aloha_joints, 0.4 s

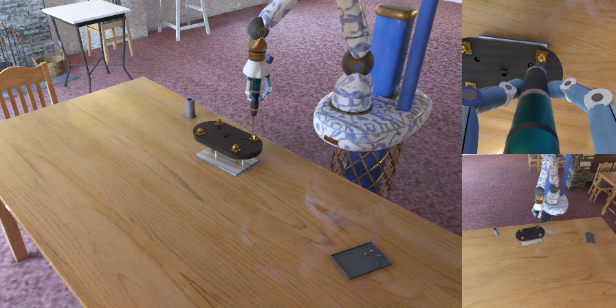R joints 61 12 26 122 -10 48 -98, 343 -226 278, -2 -3 -100, 34 94 -4, 20, tips 0 -25 145, 16 8 145, -11 5 145. Torso joints 596. Base. Camera 1382 713 933, -59 -60 -54, -72 70 0
[1.056, 0.205, 0.453, 2.128, -0.177, 0.835, -1.711, 0.14, 0.000, -0.025, 0.145, 0.016, 0.008, 0.145, -0.011, 0.005, 0.145, 0.596, 0.000, 0.000, 0.000]

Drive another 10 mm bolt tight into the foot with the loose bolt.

[1.053, 0.219, 0.440, 2.133, -0.200, 0.822, -1.686, 0.04, 0.002, 0.008, 0.125, -0.014, -0.020, 0.116, 0.008, -0.008, 0.132, 0.597, 0.000, 0.000, 0.000]
